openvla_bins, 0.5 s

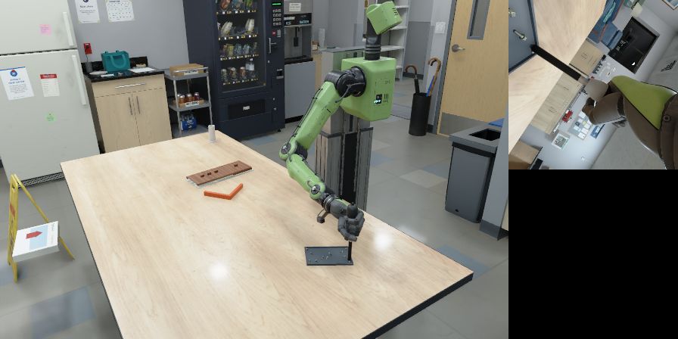R 279 194 1135, -28 44 -85, 96 10 -27, 0, tips 35 63 103, 20 37 69, 6 36 69, -9 32 63. Base. Camera 778, -4 -92 -40

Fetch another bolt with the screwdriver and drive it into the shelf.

125 124 124 128 128 128 0 128 128 128 128 128 128 127 128 128 128 128 128 128 128 128
